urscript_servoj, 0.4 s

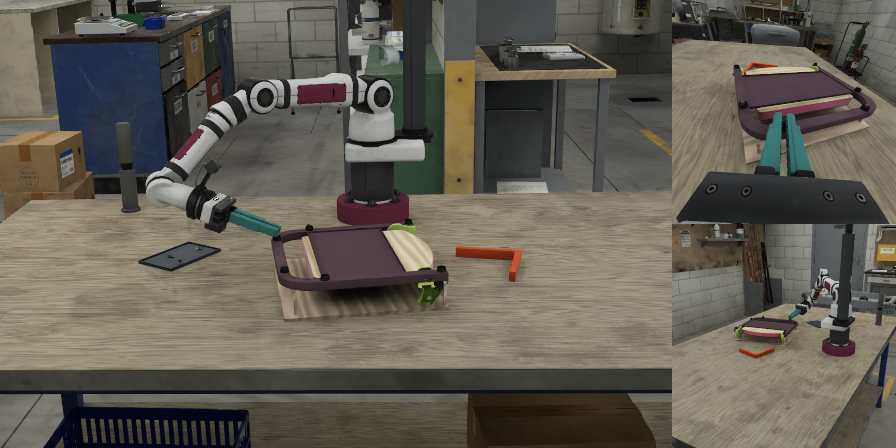R joints 51 78 53 1 133 -12, 381 -188 91, 20 93 -30, 98 -21 0, 6. Camera 2108 45 635, -95 -6 -29, -5 100 -3
servoj([0.8956, 1.3624, 0.9172, 0.0114, 2.3277, -0.2079])
rq_move(236)

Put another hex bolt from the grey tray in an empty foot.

servoj([0.8956, 1.3566, 0.9217, 0.0108, 2.3291, -0.2079])
rq_move(188)
